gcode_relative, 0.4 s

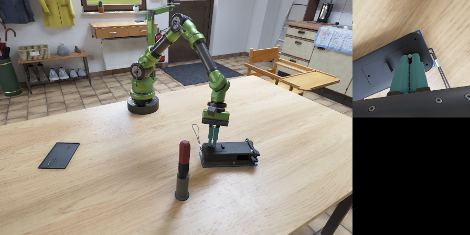R 413 -300 76, 4 -34 -94, -100 -9 0, 6. Camera 453 -982 584, -22 83 -52, 96 28 3

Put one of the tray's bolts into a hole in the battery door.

G91 G1 X-1.2 Y0.7 Z-1.6 A0.0 B0.0 C0.0 S0.4
